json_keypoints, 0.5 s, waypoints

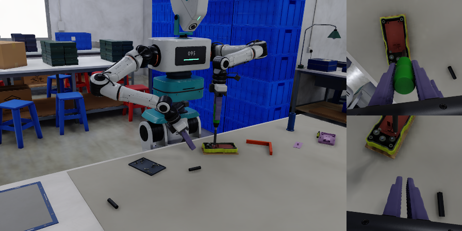R 392 -163 831, 14 53 -84, 97 -26 -1, 10. L 391 -17 956, 0 -1 -100, 87 -50 0, 32. Base. Camera 1413 -984 1401, -78 54 -31, 56 83 3
{"right": {"points": [375.9, -226.1, 931.3, 377.7, -159.1, 830.7, 406.5, -166.8, 830.5]}, "left": {"points": [391.1, -16.3, 1075.7, 413.5, -29.9, 955.8, 368.3, -4.0, 955.7]}, "base": [0.0, 0.0, 0.000]}

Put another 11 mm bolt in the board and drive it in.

{"right": {"points": [355.0, -244.2, 931.0, 383.8, -208.4, 819.2, 399.5, -233.7, 819.1]}, "left": {"points": [390.4, -16.7, 1071.2, 399.0, -22.6, 951.2, 381.6, -12.5, 951.2]}, "base": [-0.1, 0.0, 0.000]}
